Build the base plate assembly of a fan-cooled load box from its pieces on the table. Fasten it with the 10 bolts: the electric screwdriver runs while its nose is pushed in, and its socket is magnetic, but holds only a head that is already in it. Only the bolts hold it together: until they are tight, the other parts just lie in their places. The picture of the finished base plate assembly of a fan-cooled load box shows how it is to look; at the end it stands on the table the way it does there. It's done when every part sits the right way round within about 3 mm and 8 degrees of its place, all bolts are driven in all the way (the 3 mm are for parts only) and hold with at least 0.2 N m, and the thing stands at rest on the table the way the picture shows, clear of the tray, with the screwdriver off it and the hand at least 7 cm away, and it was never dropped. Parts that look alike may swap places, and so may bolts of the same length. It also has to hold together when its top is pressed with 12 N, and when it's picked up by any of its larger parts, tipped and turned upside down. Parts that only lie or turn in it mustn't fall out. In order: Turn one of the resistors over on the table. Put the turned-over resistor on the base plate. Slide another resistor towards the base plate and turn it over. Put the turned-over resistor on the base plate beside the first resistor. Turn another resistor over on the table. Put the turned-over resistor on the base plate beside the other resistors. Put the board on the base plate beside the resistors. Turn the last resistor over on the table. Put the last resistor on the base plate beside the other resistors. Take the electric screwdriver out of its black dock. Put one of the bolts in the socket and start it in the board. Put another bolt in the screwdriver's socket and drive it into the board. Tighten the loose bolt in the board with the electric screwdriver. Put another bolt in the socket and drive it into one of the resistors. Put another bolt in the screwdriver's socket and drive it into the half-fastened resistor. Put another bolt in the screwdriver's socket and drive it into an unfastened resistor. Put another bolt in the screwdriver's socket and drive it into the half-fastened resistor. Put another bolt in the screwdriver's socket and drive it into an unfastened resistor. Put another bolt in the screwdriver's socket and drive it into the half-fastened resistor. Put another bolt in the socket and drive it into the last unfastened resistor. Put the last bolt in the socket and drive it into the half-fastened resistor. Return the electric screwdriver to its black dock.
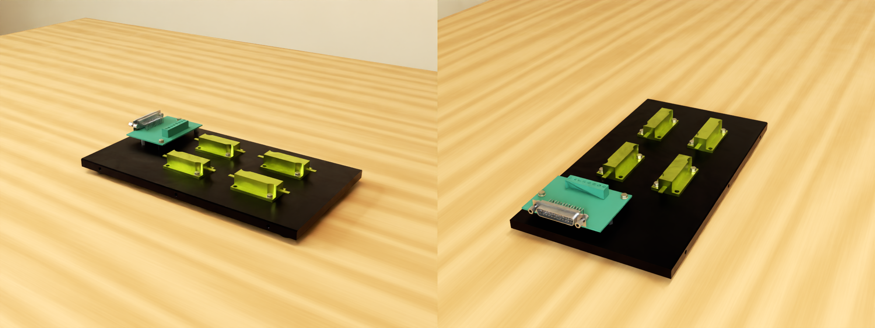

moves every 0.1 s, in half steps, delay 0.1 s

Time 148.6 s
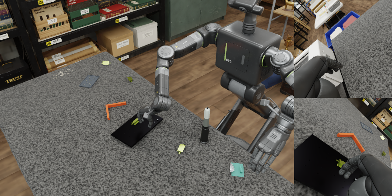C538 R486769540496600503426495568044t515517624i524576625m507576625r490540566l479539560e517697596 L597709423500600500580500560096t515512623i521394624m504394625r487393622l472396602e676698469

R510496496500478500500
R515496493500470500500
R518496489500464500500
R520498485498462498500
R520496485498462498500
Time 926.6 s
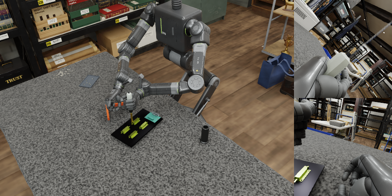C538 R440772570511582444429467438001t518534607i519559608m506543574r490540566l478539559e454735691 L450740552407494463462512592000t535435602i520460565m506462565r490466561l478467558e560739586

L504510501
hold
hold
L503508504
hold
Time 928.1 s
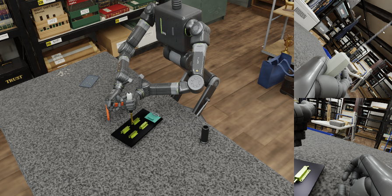C538 R440772570511582444429467438001t518534607i519559608m506543574r490540566l478539559e454735692 L450741552407494463462512592000t535435602i520460565m506462565r490466561l478467558e560739586

hold
hold
Lm499491494
Lr499492494
Li500492492
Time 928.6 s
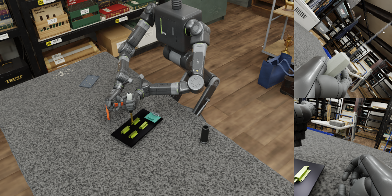C538 R440772570511582444429467438001t518534607i519559608m506543574r490540566l478539559e454735692 L450741552407494463462512592000t535435602i520460565m505462565r491465561l478467558e560739586

hold
hold
hold
hold
Li500493492m500492494
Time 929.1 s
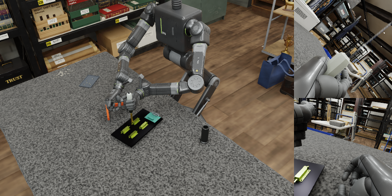C538 R440772570511582444429467438001t518534607i519559608m506543574r490540566l478539559e453735692 L450741552408494462462512592000t535435602i520460565m505461566r491465561l478467559e560739586

hold
hold
hold
hold
hold
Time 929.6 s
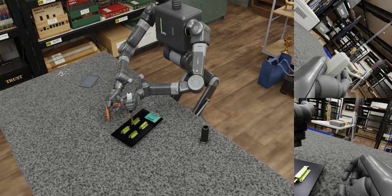C538 R440772570511582444429467438001t518534607i519559608m506543574r490540566l478539559e454735692 L450741552407494463462512592000t535435602i520460565m505462566r491465561l478467559e560739586

hold
Li501493492
hold
hold
L502504502
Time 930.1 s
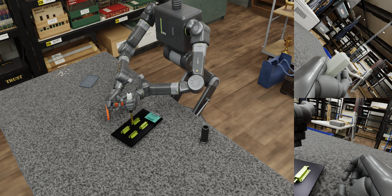C538 R440772570511582444429467438001t518534607i519559608m506543574r490540566l478539559e454735692 L450741552407494463463512592000t535435602i520460565m505462566r491465561l478467559e560739586

L502500502
L502492502
L502484502l500491489
L501470504
L499456504
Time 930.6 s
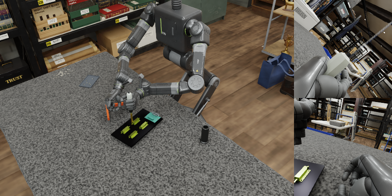C538 R440772570511582444429467438001t518534607i519559608m506543574r490540566l478539559e453735692 L450740552407494463462511592000t535435602i520460565m505462565r491465561l478467558e561739586

L499454506r499493494
L501468504
L500480502i500493492
Ll499491490
hold
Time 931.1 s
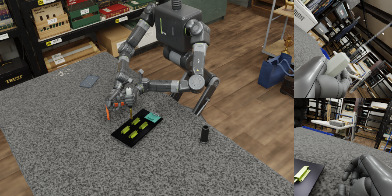C538 R440772570511582444429467438001t518534607i519559608m506543574r490540566l478539559e453735692 L450732552407493463462511592000t535435602i520460565m505462565r491466561l478467558e561737584

hold
Lr499492494
hold
hold
hold
hold
Li501493492
hold
hold
hold
hold
Lm500492495r499492495
hold
hold
hold
Ll500491490
hold
hold
hold
hold
Li500493492
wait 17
Ll499491490
hold
hold
hold
hold
hold
hold
hold
Ll500491490
hold
Lm499492495
hold
hold
Lr499492494
R499496508500502500500
R495496517502506500500
R488498537504514497500e494510523 L499492506
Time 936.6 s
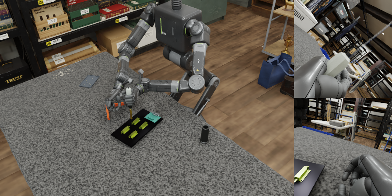C538 R440772570511582444429467438001t518534607i519559608m506543574r490540566l478539559e453736692 L450732552407493463462511592000t535435602i520460565m505462565r491466561l478467558e561737584

R481498556506524497500 L496484511502502502500
R472500576508532497500 L488468524509506505500i501492493
R468498587508536497500 L478454540513512508500e485492494
R464498589510538496500e494524548 L469452554518516513500
R466500587510540496500 L462462561523518514500
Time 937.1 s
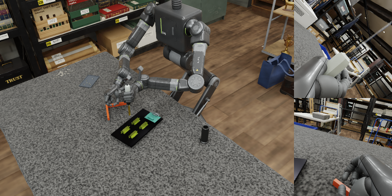C538 R434772585501585447416471453001t518534607i519559608m506543574r490540566l478539559e452741702 L448727556406491466466505594000t535435602i520460565m505462565r491466561l478467558e559737584

R466500587510540496500 L456474564525518516500
R466500589510540496500e498514537 L454484565525520516500m500492495
R465500591509540494500 L452498565525520516500
R465502595509540494500 L450508565527520518500e462514527
R465504595509540492500 L450510563525518516500i500493492
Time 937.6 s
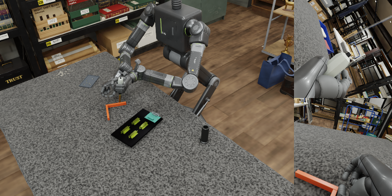C538 R425772607487589456404477482001t518534607i519559608m506543574r490540566l478539559e452746712 L437721572404483479483481597000t535435602i521460565m505462565r491466561l478467558e551739589

R464504589509540492500 L453506559521516515500
R464502587507540493500e498504527 L461504547516514511500r498492494
R466500589507540493500 L474504529511510506500
R466502589507538491500 L488500514506506501500
R466506587507538491500 L497498507504502499500
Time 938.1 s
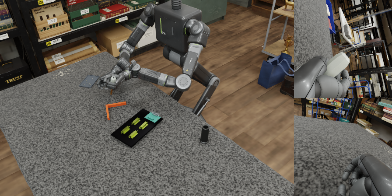C538 R415773630479592467403484515001t518534607i519559608m506543574r490540566l478539559e452748721 L426723585404474488498464593000t535435602i520460565m505462565r490466561l478467558e543742595

R464506585505540491500e496502525
R464506585505540491500 L502496500l499491491
R464504585505540491500 Lr499492494
R464502587503540491500
R464502589502540489500e494498527
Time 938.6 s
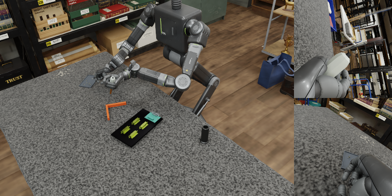C538 R405775652478595478412490547001t518534607i519559608m506543574r490540566l478539559e451749728 L425724585404474489499462593000t535435602i520460565m505462566r490466561l477467558e542742596

R464504589502540489500 Ll500491490
R464502589500538490500 Lr500492495
R464502589500538490500 Lm500492495
R466498587501538492500e492492526
R469498580501536492500
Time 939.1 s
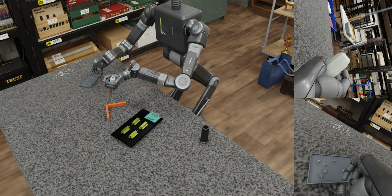C538 R396776675480597485432497574001t518534607i519559608m506543574r490540566l478539559e451749735 L425724585404474489499462593000t535435602i520460565m505462566r491465561l478467559e542742596

R475504559501526494500
R487516531501514496500
R497516507
Li501493492r499492494
R502500500
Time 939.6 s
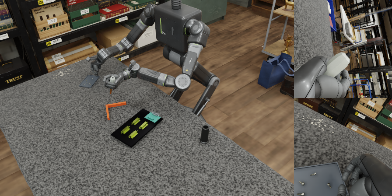C538 R390779687483598489447500585001t518534607i519559608m506543574r490540566l478539559e450748738 L425724585404474489499462593000t535435602i520460565m506462566r491465561l478467559e542742596

hold
hold
R502496500500502500500
hold
Lm500492494r498493494
Ll499491489
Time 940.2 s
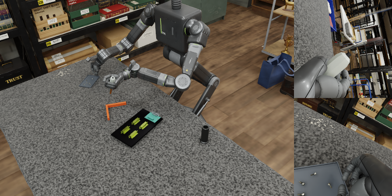C538 R390779687483598490448500586001t518534607i519559608m506543574r490540566l478539559e450748738 L425724585404474489499462593000t535435602i521460565m506462566r491465561l478467558e542742596

hold
Re491492508
Re475476518
R500496500e460460527
Re456452526 Ll500491490
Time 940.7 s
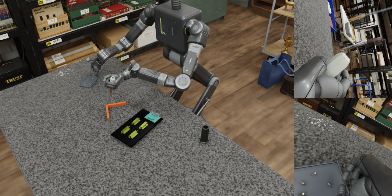C538 R390779687482598490448499585001t518534607i519559608m506543574r490540566l478539559e448746739 L425723585404474489499462593000t535435602i521460565m506462565r490466561l478467558e542742596

Re457450523
Re459450521
Re460448517 Lr499492495
Re462446513
Re465444510 Li500492492m499492495
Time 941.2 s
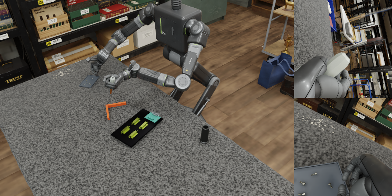C538 R390779687482598490448499585001t518534607i519559608m506543574r490540566l478539559e437734745 L425724585404474489499462593000t535435602i521460565m506462565r490466561l478467558e542742596

Re466444506
Re470444503 Lr500492494
Re473444498
Re475442496
Re476446492
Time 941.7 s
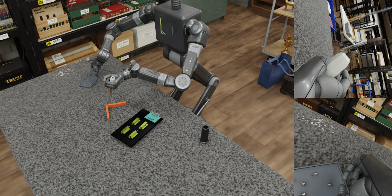C538 R390779687482598490448499585001t518534607i519559608m506543574r490540566l478539559e429720746 L425723585404474489499462593000t535435602i520460565m505462565r491466561l478467558e542742596

Re478444490
Re480444487 Lr499492495
Re481442485
Re487458486
R504496499
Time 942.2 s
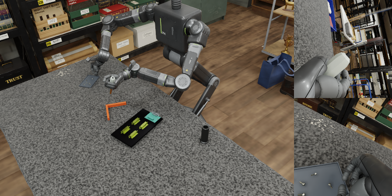C538 R390779687482598490448499585001t518534607i519559608m506543574r490540566l478539559e424706743 L425724585404474489499462593000t535435602i520460565m505462565r491465561l478467558e543742596

Lm500491495
hold
Lr498492495
hold
hold
Lr499492494
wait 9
Lm500492495
hold
hold
hold
hold
hold
Li501492493
hold
hold
hold
Lr500492495
Li501493492l500491491
hold
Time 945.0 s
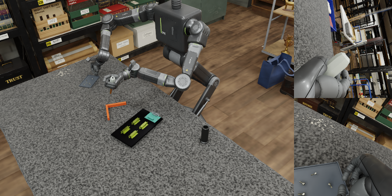C538 R390779687482598490448500585001t518534607i519559608m506543574r490540566l478539559e423703742 L425723585404474489499462593000t535435602i520460565m506462566r491465561l478467558e543742596

hold
hold
Lr499492494l499491490
hold
hold
Li500493492r498492494l500492490
Lm499492494
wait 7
Lm500492495
hold
hold
hold
hold
hold
Lr500492494
hold
hold
hold
hold
hold
Lr499492494
hold
Lr498492494
hold
hold
hold
hold
R498504498
R493512493
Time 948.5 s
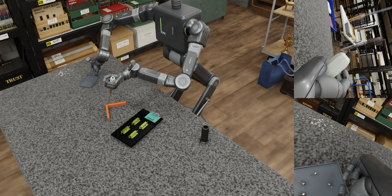C538 R390779687482598490448500585001t518534607i519559608m506543574r490540566l478539559e423703742 L425723585404474489499462593000t535435602i520460565m505462565r490465561l478467558e543742596

R488524488500502502500
R485530482500504502500
R489532486 Lr499492494
R497524492
R500514500
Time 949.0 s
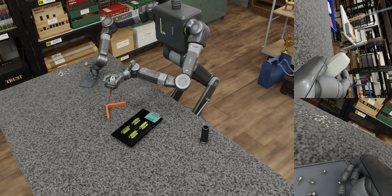C538 R387787684482598490450499586001t518534607i519559608m506543574r490540566l478539559e424707737 L425724585404474489499462593000t535435602i520460565m505462565r490465561l478467558e543742596

R502508502
R502508500
R502510500
R502510500 L502498500l500492489
R502512502i499501500
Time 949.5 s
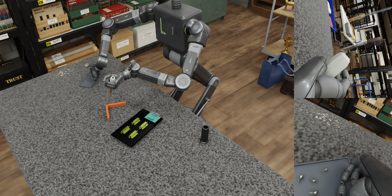C538 R387789684481598490449499586001t518535606i519559607m506543574r490540566l478539559e424709736 L425723585404474489499462593000t535435602i520460565m505462565r490465561l478467558e543742596

R502514502t500504501i500496501
Ri500496501
hold
Ri500496501 Ll500492490
R505510503 Lr500492495
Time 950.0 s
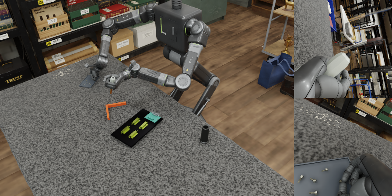C538 R387789684481598490450499586000t518539605i519555607m506543574r490540566l478539559e424709736 L425724585404474489499462593000t535435602i520460565m505462565r490466561l478467558e542742596

R505506503i500497501
R503502504t500501499i501498499m500500499r500501499
R503496504t500502498i501497498m500500497r500500498l501500498
R505488503t500504498i501495498r500500497e496488503
R505480503t500505498m500500497r500500497l501500497 Lm500492495r499492495
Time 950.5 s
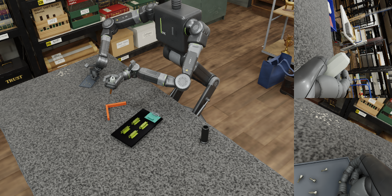C538 R387789684482598490449499586000t518539605i520552607m507543572r490540565l479539558e424709736 L425724585404474489499462593000t535435602i520460565m505462565r491465561l478467558e542742596

R504474499i500495498m500500497r500500497
R504474499t501507497i501494497m500500497l500500498
R502470498t501508496i501493496m500500497r500501498l500501498 Lr498492494
R500468500r500501498
R500472502t501509495i502492495m500501498
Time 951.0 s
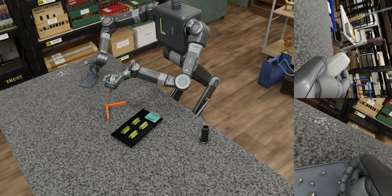C538 R387783684482598490449499586000t518539606i519552608m507544568r491540561l479540555e423706737 L425723585404474489499462593000t535435602i520460565m506462565r491466561l478467558e542742596

R502484502i502491494r499501498l500501499
Rt501510494m500501498l500501499 Ll500491491
Rt501511494i502490494r499501498l500500498 Lr499492495
Ri502489493r500501498l500500499
Rt502512493m500500499l500500499
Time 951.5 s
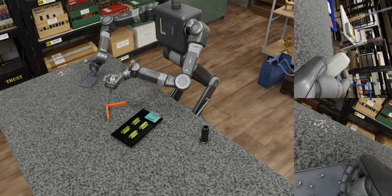C538 R387780684482598490449499586000t518540606i519552608m507545565r490542559l478541553e423705738 L425724585404474489499462593000t535435602i520460565m506462565r490465561l478467558e543742596

Ri502488492m500500499
Rt502513492m500500498r500501499l500501499
Ri502488491
Rr500501498
Rl500500499
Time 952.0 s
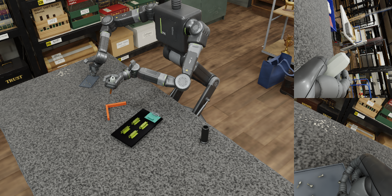C538 R387780684482598490449499586000t518540606i519552608m507545563r490543557l478542552e423705738 L425724585404474489499462593000t535435602i520460565m506462565r490465561l478467558e543742596

hold
Re503514504
Re510532509 Ll499492490
R502498500e514546512
Re516548511
Re518550509
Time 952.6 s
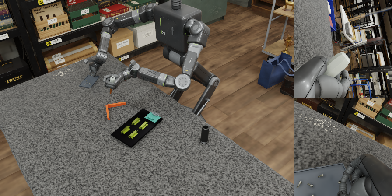C538 R387780684482598490449499586000t518540606i519552608m507545563r490543556l478542551e424710740 L425723585404474489499462593000t535435602i520460565m506462565r490465561l477467558e542742596

Re519548507 Ll500492490
Re521546505 Lr499492494
Re523548502
Re524548500
Re522544498
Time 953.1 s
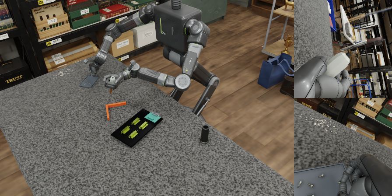C538 R387780684482598490449499586000t518540606i519552608m507545563r490543556l478542551e429722742 L425723585404474489499462593000t535435602i520460565m506462565r490465561l478467558e542742596

hold
hold
hold
hold
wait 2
Lm499492494
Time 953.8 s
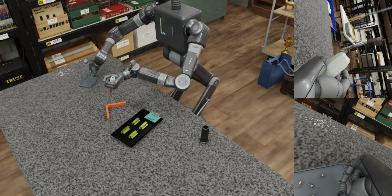C538 R387780684482598490450499586000t518540606i519552608m507545563r490543556l478542551e432727742 L425724585404474489499462593000t535435602i520460565m505462565r490465561l478467558e542742596

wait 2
Li500492492
Lr500492494
R502496502 Lm500492495
R502486500498500500500 Ll501492490
R504476499498498500500
R507474493492488501500 Lr499492494
R511484484488478500500
R515490479484470501500
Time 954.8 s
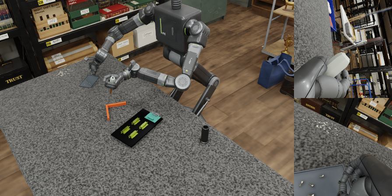C538 R387777683482597486445502583000t518540606i519552608m507545563r490543556l478542551e432726743 L425724585404474489499462593000t535435602i520460565m505462565r491465561l478467558e542742596

R516492477480468501500
R516494477478466502500
R514496475480466499500 Lr498492494l500493490
R512496476480464499500
R512494476480466499500
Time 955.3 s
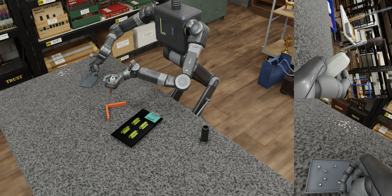C538 R391776676489593466424514563000t518540606i519552608m507545563r490543556l478542551e433725753 L425724586404474489499462593000t535435602i520460565m505462565r490466561l478467558e542743596

R514496475479466497500
R512498474479466497500
R512498476481466495500t503513492
R512496476481466495500
R510496478481466493500
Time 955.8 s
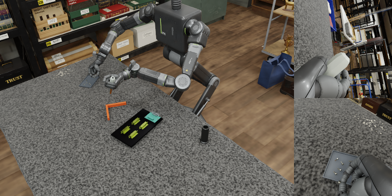C538 R394775669505586449410525534000t518540606i519552608m507545563r490543556l478542551e435723761 L425724586404474489499462593000t535435602i520460565m505462565r490466561l478467558e542742596

R512498476481466493500e501484518
R512496476482466491500 Li501493492r499492495
R512496476482464489500
R512498476484466489500
R510496476484466489500 L502498502
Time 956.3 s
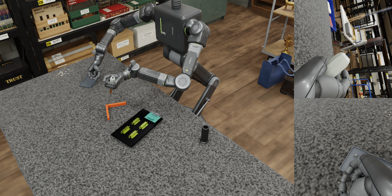C538 R398775663529576441407536500000t518540606i519552608m507545563r490543556l478542551e435720765 L425724585404474489499462593000t535435602i520460565m505462565r490465561l478467558e542742596

R510494474486466488500 L495498509502502502500
R509494472486466486500 L487502518507504505500
R513496469486466486500 L471508533514510510500e477504518
R513496469486466486500 L455514546520514513500
R513496471487466484500 L441514561525518516500
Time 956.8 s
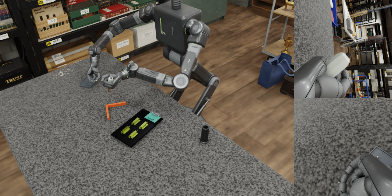C538 R401774656554563445416545469000t518540606i519552608m507545563r490543556l478542551e433721760 L420725590405469491506457590000t535435602i520460565m505462565r490465561l478467558e540743598

R511494472489466484500 L432516568527520516500r500492494
R512494474489468486500 L432520568525520516500e450502551
R512496476490470488500 L440524565523518514500
R511498484492478491500 L459524556516512510500
R508496488495486495500 L479522542
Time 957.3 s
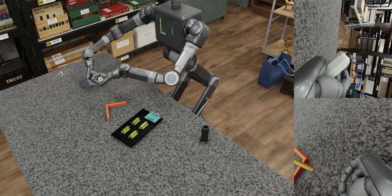C538 R404773650576550458435551443000t518540606i519551608m507545563r490543556l478542551e432726747 L404730607410457499527441577000t535435602i520460565m505462565r491465561l478467558e528745611

L492516528r499492495
L499510516
L501504508l500492491
Lr498492495
hold
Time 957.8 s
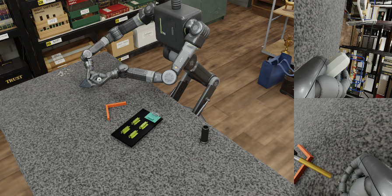C538 R405773649578548460438551440000t518540606i519551608m507545563r490543556l478542551e432726743 L402734613410456499528441575000t535435602i520460565m505462565r491465561l478467558e525746617

Li500492493
hold
Lr499492494
hold
hold
hold
hold
Li501493492
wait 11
Lr500492494
hold
hold
hold
hold
Lr499492494
hold
hold
Lr498492494
Ri502488492
hold
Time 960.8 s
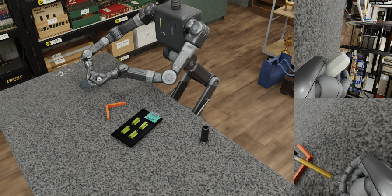C538 R405773649578548460438551440000t518540606i519551608m507545563r490543556l478542551e432726743 L402734612410457499528441576000t535435602i520460565m505462565r490465561l478467558e525746616

hold
Rt502514491 Li500493492
Lr499492495
Ll500493490
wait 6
R502498500498502502500
R502498500497506507500
